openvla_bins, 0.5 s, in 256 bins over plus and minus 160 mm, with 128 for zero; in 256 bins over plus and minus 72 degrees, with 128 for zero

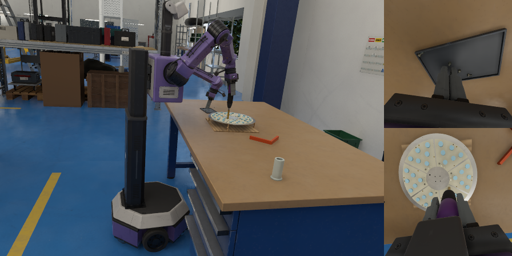R 249 -220 1793, 11 94 33, 26 30 -92, 36. L 122 -166 2257, -33 89 30, -12 28 -95, 6. Base. Camera 523, 8 -95 -29

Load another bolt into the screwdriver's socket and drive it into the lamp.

128 128 128 128 128 128 0 127 133 129 128 122 126 22 128 128 128
